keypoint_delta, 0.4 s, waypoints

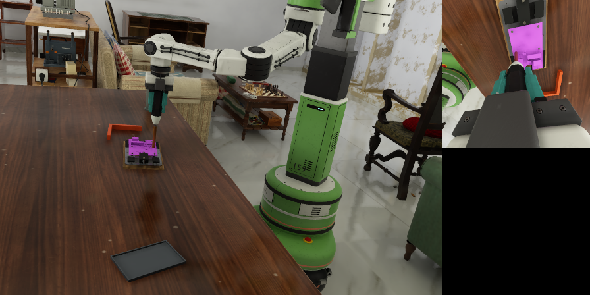R -171 456 1487, 0 100 -1, -98 -1 -21, 34. Base. Camera 629, 5 36 93, 99 -13 0

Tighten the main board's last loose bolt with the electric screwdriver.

R504501474463498514529499529
